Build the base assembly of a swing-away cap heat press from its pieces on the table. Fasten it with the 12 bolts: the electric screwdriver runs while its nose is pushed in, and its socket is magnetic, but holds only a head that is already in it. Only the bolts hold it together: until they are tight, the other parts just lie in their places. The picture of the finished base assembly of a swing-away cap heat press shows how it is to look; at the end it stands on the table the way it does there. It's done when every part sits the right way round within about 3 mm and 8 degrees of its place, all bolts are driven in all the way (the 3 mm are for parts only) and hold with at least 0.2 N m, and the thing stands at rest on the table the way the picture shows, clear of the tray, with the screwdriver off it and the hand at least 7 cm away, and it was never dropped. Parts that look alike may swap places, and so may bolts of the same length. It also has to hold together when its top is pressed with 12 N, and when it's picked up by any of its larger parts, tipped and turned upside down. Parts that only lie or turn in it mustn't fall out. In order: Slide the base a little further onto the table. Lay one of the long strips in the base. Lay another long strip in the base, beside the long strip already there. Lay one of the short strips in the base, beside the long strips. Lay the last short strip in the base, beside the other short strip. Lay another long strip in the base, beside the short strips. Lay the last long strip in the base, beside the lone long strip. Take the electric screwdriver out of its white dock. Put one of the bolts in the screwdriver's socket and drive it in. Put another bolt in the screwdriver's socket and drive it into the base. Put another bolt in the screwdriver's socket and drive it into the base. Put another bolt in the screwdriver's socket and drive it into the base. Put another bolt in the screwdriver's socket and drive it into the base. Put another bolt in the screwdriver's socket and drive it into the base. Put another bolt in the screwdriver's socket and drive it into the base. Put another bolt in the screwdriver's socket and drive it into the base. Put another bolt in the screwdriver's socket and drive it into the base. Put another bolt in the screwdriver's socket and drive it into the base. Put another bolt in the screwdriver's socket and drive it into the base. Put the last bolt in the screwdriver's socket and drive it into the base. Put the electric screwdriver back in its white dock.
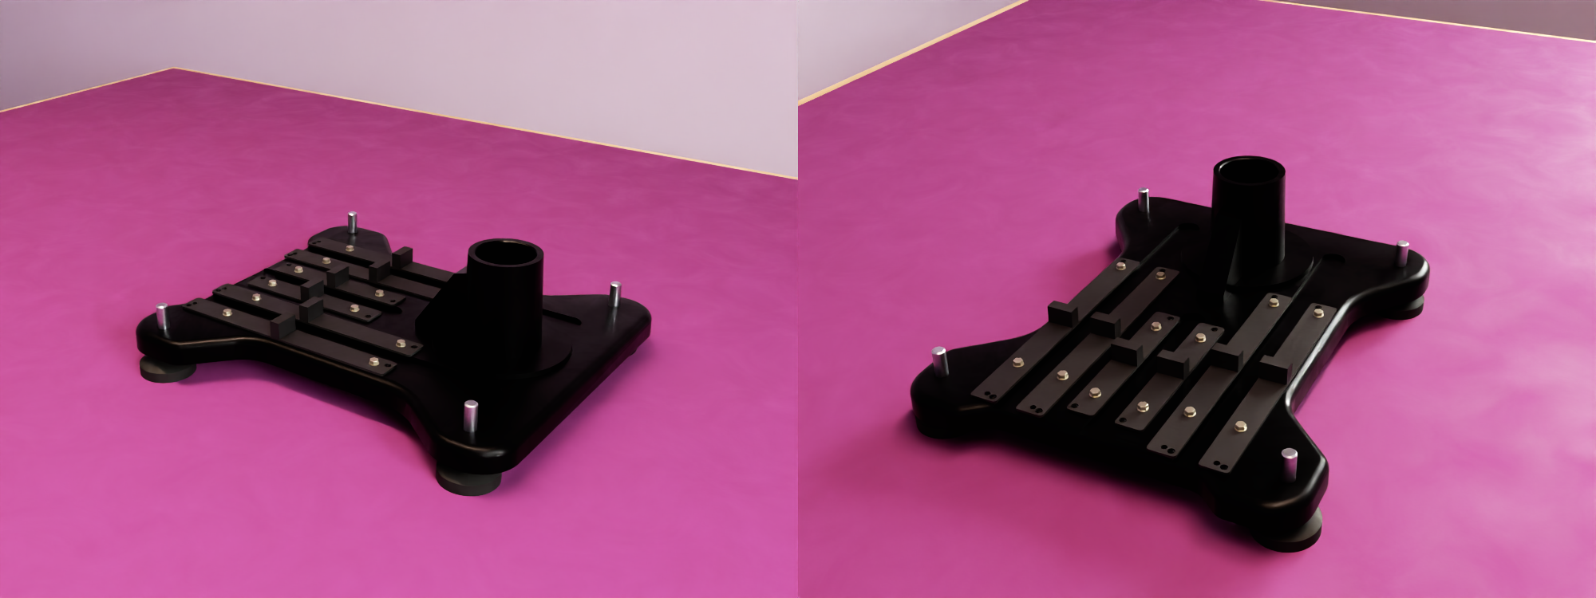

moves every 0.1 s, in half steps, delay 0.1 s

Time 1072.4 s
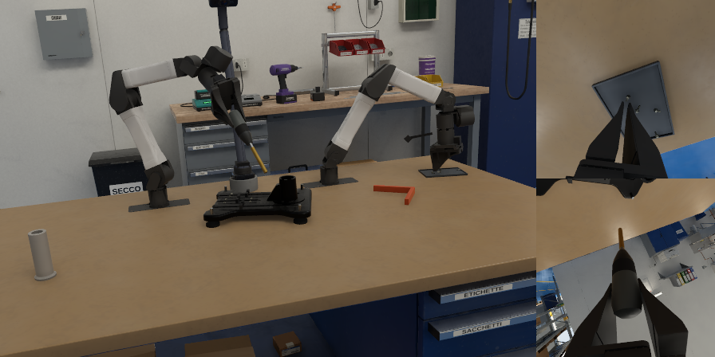C514 R475549603546548425589472536037 L645615686509600496549499587007

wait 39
L506500500500500497500
L510504499
L511506500500500494500
L511508500
L511510500500500494500
L508510500
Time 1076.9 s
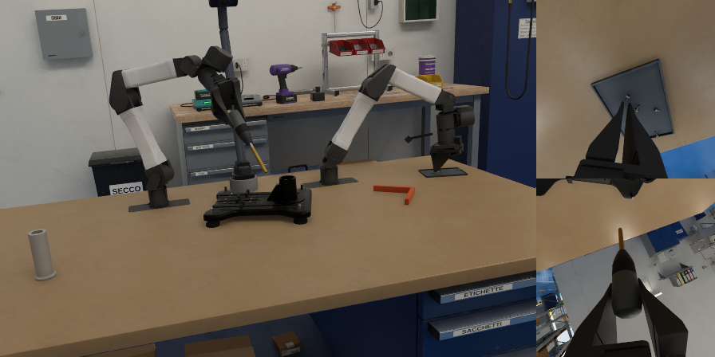C514 R475549603546548425589472536037 L645616686511599496549498587007

L506510500
L501512501
L500510500
hold
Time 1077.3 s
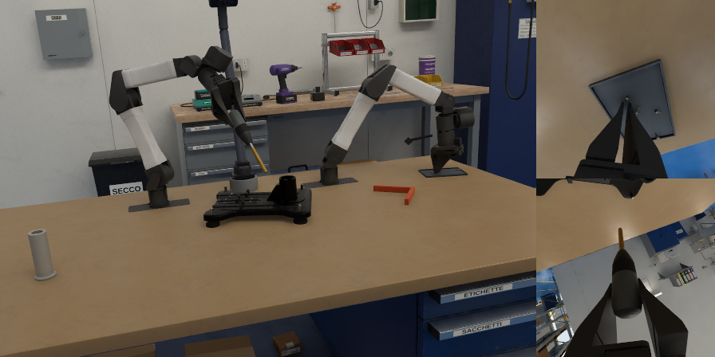C514 R475549603546548425589472536037 L645618686511599496549498587007

L503502500
hold
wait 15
L503502500500500500493
hold
